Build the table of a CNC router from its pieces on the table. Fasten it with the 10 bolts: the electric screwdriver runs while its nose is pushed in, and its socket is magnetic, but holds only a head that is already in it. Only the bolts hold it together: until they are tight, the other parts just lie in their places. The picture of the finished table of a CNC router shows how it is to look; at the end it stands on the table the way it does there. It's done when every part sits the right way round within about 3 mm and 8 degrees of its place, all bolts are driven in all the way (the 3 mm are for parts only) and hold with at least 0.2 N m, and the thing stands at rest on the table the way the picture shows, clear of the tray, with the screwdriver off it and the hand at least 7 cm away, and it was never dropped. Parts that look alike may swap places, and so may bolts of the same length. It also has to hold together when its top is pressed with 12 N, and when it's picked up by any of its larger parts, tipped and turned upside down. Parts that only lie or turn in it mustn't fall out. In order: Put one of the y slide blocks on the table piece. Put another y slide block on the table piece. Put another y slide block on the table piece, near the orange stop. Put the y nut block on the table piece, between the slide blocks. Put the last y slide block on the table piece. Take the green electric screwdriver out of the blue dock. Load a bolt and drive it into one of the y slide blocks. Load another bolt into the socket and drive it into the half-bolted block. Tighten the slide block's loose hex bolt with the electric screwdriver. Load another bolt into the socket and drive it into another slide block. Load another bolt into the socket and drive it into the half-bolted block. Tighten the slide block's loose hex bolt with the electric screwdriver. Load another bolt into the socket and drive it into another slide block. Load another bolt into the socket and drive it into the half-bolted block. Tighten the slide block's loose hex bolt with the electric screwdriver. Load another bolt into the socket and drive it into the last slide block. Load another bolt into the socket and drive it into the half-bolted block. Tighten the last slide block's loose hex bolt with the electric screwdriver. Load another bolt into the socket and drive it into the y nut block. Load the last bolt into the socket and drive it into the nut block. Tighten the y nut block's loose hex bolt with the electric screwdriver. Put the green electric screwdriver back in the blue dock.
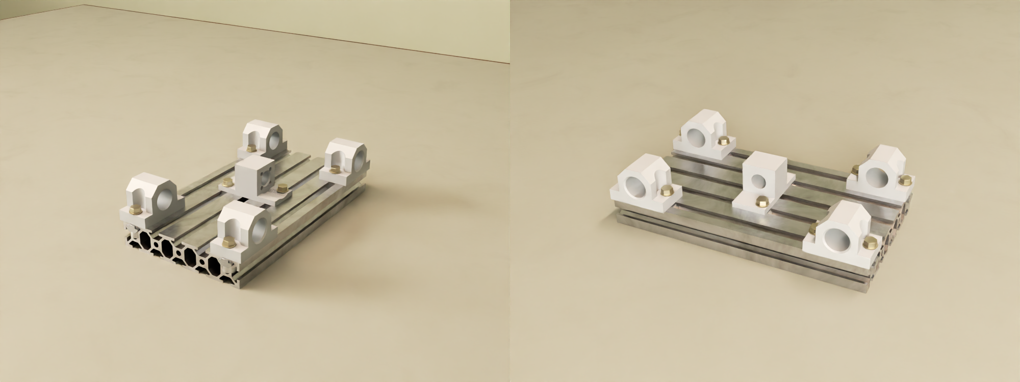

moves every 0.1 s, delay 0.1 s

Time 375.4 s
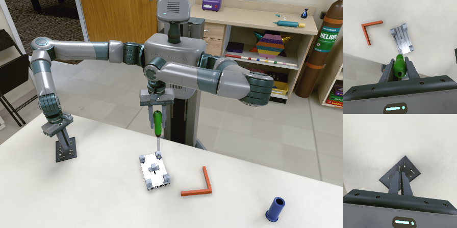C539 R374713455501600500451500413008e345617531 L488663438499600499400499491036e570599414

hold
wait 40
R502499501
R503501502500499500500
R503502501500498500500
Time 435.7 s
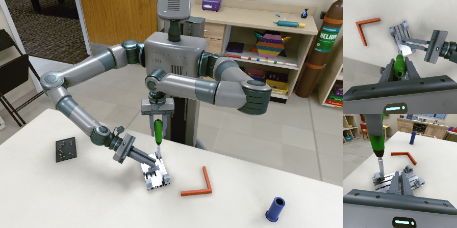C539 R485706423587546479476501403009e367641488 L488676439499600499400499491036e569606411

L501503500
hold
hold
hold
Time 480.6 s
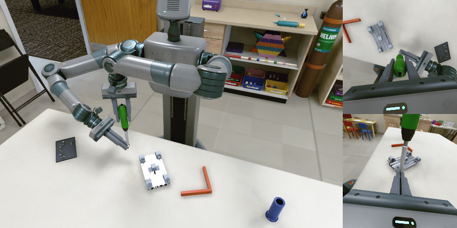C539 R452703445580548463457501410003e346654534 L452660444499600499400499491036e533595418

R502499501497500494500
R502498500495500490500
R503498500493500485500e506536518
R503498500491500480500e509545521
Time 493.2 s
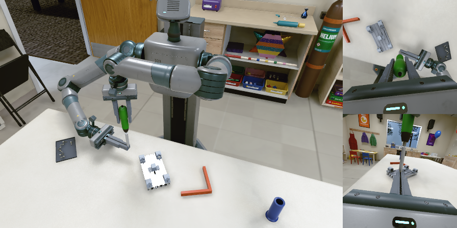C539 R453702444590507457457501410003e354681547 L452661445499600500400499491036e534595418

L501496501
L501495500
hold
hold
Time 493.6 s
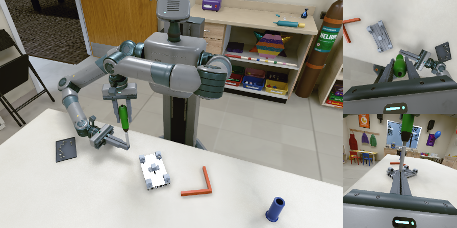C539 R453702444590507457457501410003e354681547 L452661444500600499400499491036e533595418

hold
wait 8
L502497501
L502496501
L502495501
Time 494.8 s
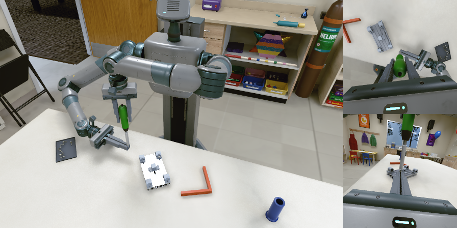C539 R453702444590507457457501410003e354681547 L452660444499600499400499491036e534595418

L502495501
hold
hold
L502497500
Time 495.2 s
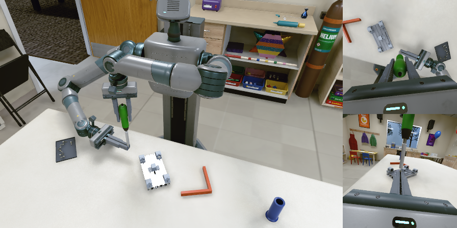C539 R453702444590507457457501410003e354681547 L452659444499600499400499491036e534594418

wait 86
L501500501
L499503501
L499506501
L500508501
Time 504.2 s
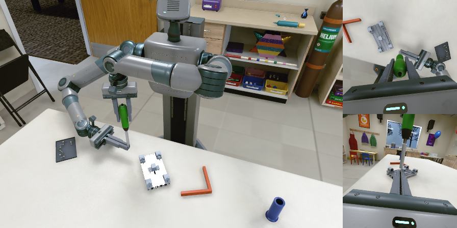C539 R453702444590507457457501410003e354681547 L452660444499600499400499491036e533595418

L501509500
L501510500
L501509500
L501506500
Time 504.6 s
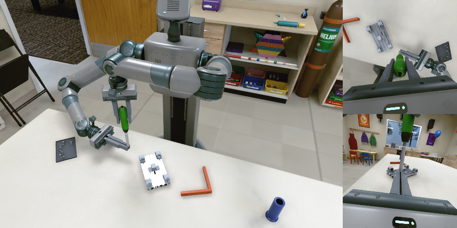C539 R453703444590508457457501410003e353681547 L452663444499600500400499491036e533597417

L501503500
L501502501
L500501501
L500502501
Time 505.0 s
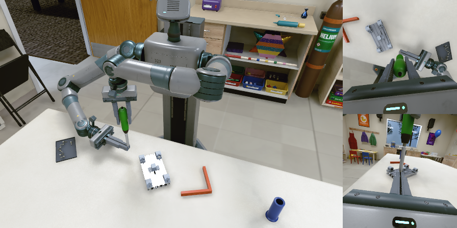C539 R453703444590508457457501410003e353681547 L452663444500600500400500491036e533597417

L500501501
L501501501
L501500501
L502499501
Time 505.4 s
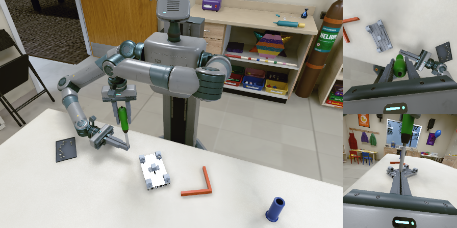C539 R453703444590508457457501410003e353681547 L452663445500600500400500491036e533596418

hold
L502500500
hold
hold
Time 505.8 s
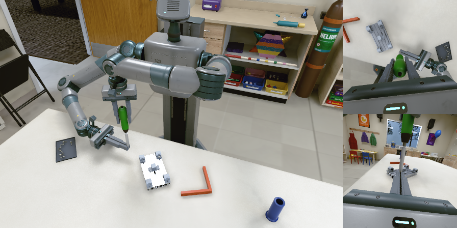C539 R453702444590508457457501410003e353681547 L452662445500600500400500491036e533596418

hold
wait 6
L501499501
L501497501
L501496501
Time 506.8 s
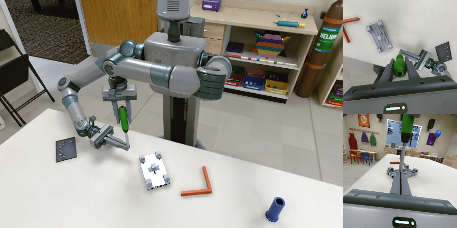C539 R453702444590508457457501410003e353681547 L452662445500600500400500491036e533596418

L501496500
L502496500
hold
L502496501
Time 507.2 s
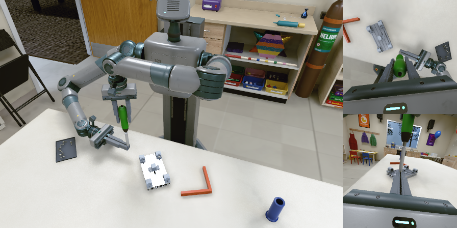C539 R453702444590507457457501410003e354681547 L452661445500600500400500491036e533596418

hold
L501496501
hold
hold
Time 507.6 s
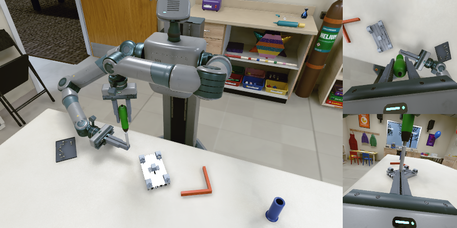C539 R453702444590507458457501410003e354681547 L452661445499600499400499491036e533595418

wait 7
L502497501
L502495500
L502494500
hold
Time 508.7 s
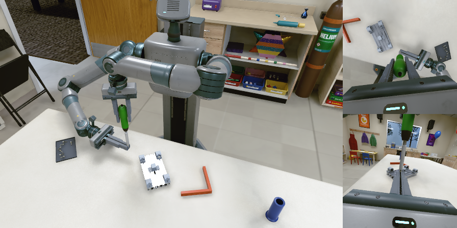C539 R453702444590507457457501410003e354681547 L452660445499600499400499491036e533595418

hold
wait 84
L501499501
L501501501
L501503502
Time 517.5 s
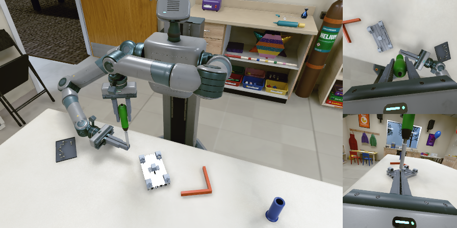C539 R453702444590507457457501410003e354681547 L452660444499600499400499491036e533595418

L501506502
L502507502
L502509501
L502508501
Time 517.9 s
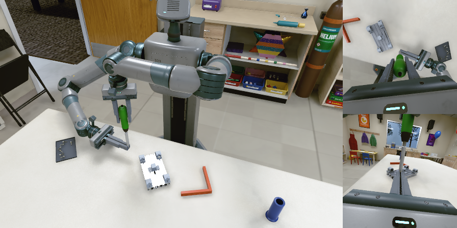C539 R453702444590507457457501410003e354681547 L452662445499600499400499491036e533596418

hold
hold
L501502501
hold
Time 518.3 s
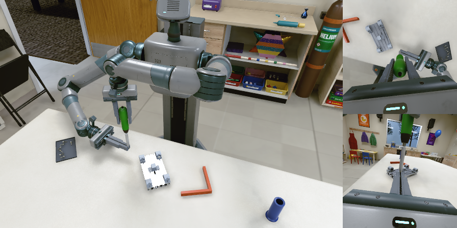C539 R453703444590508457457501410003e353681547 L452663445499600499400499491036e533597417

hold
L501501502
hold
L501499501
hold
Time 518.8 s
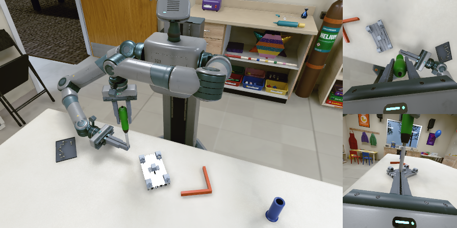C539 R453703444590508457457501410003e353681547 L452663445500600499400499491036e533596418

L502499500
hold
hold
hold
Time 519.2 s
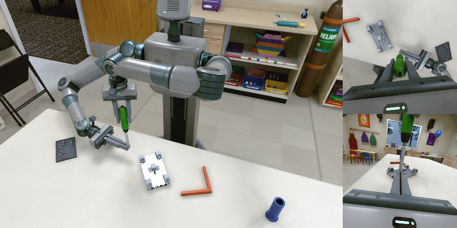C539 R453702444590508457457501410003e353681547 L452662445499600499400499491036e533596418

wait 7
L501500501
L501498501
L501497501
L501496501
hold
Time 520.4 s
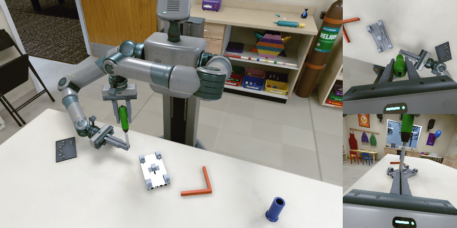C539 R453702444590507457457501410003e353681547 L452662445500600499400499491036e533596418

L501496501
L501496501
L501495501
hold
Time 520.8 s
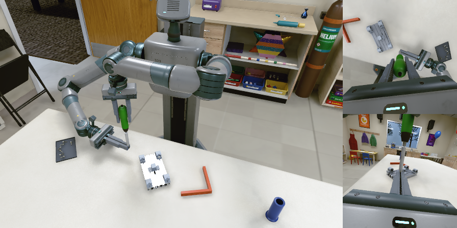C539 R453702444590507457457501410003e354681547 L452661445500600499400499491036e533596418

hold
hold
hold
hold
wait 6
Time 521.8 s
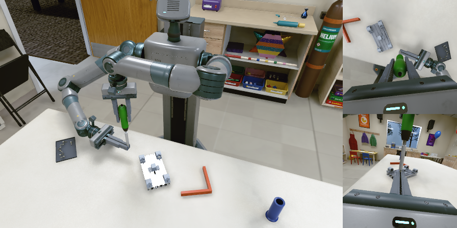C539 R453702444590507457457501410003e354681547 L452661445499600499400499491036e533595418

L502496500
L502494499
Le500496501
L501496500
hold
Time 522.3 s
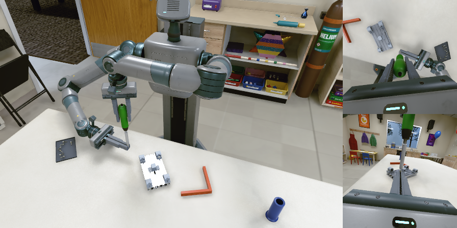C539 R453702444590507457457501410003e354681547 L452660444499600499400499491036e533594418

hold
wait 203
R497499502500500501500 L502493501
R490499505500500502500 L502487501
R478497510501500504500 L502482501
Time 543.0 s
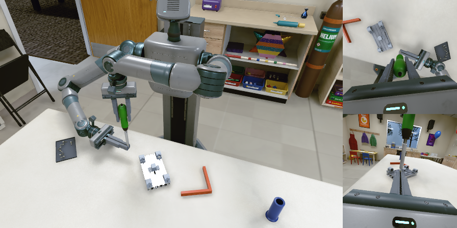C539 R452702445590507457457501410003e353680548 L452659444499600499400499491036e533594418

R465497515502500507500 L502480501
R455498515506499514500 L502483500
R450501513510499521500e477441509
R446504508513499528500
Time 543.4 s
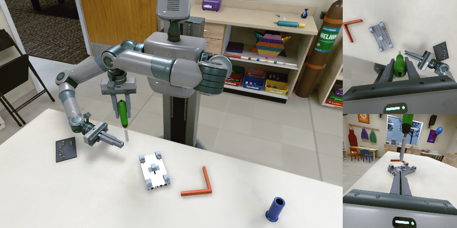C539 R441702449589517458457500409003e348668553 L452654445499600499400499491036e534591419

R443506505515500532500 L502497500
R440507504516500535500
R438507505517501536500
R436507505517501536500
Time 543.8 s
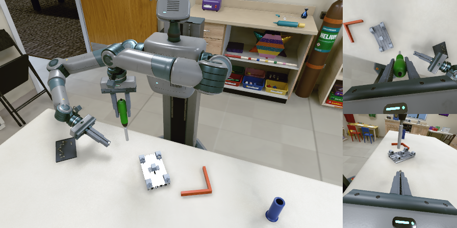C539 R423704450578552465459500409003e343651553 L452653444499600499400499491036e534591419

R436505505517501536500 L501498501
R437504505517501536500
R438502506517500537500
R438501507517500536500e502479467
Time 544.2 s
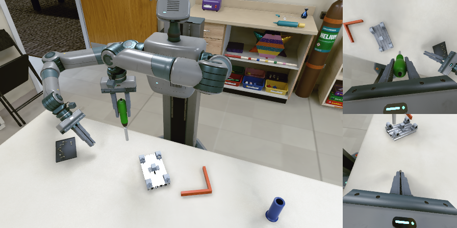C539 R403706452551583477458501409003e342642547 L452653444500600499400499491036e534591419

R438500506516500536500
R442500506515500533500
R449501505513500529500
R462508505510500522500
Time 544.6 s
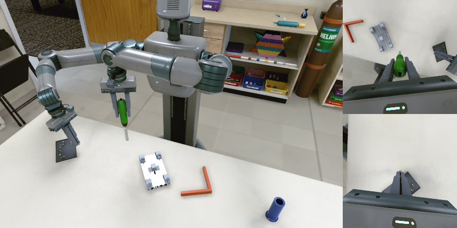C539 R381707454513599494457500410003e343637538 L452653444500600499400499491036e534591419

R475517503507500515500
R488524503505499509500
R495525501
R499518501
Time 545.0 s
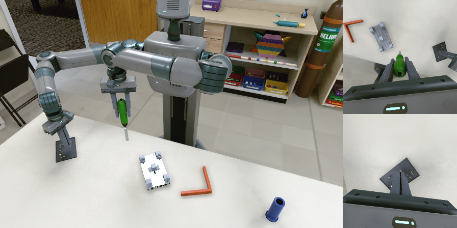C539 R374713455500600501457501410003e344638534 L452653444499600499400499491036e534591419

R501510501500500501500
hold
hold
hold
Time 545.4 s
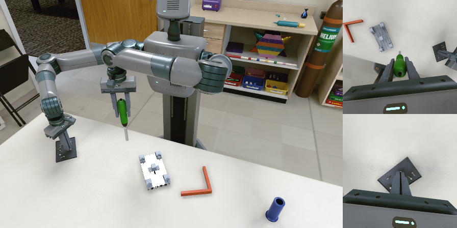C539 R374716455499600501457500410003e344639533 L452653444499600499400499491036e534591419

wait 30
R501499500
R501500500
hold
R501501501
